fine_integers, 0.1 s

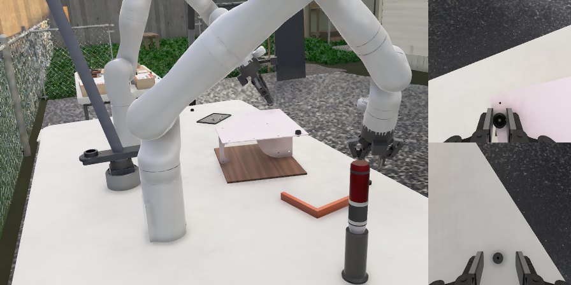R 627 -321 76, 23 44 -87, 88 -47 0, 40. L 534 118 174, 45 -20 -87, -41 -91 0, 16. Camera -79 -1207 510, 28 91 -32, 95 -31 -6
62731,-32078,7636,-23992,-14449,-6398,3985,53375,11771,17383,28707,-6155,7627,1564

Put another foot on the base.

62706,-31895,7338,-24022,-14484,-6395,3983,53477,11699,17057,28681,-6143,7633,45
